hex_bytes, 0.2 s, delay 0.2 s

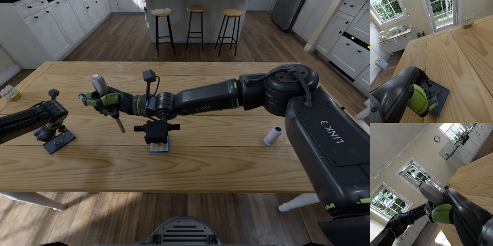R -271 277 280, -81 -1 -58, -58 -5 81, 0, tips 35 65 102, 20 39 67, 5 38 67, -9 33 63, -22 32 59. L -570 549 401, -9 95 30, 96 0 27, 3, tips 18 -34 106, 18 -60 108, 6 -44 74, -10 -40 66, -21 -39 60. Base. Head 0 50. Camera 591, 0 77 64, 100 0 0

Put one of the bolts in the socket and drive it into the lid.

800800800800800800FFF8008008008008008008008008008008008008008008007F67FA8C88077FB7E8F92800800800800800800800800800800800800800800800800800800800800
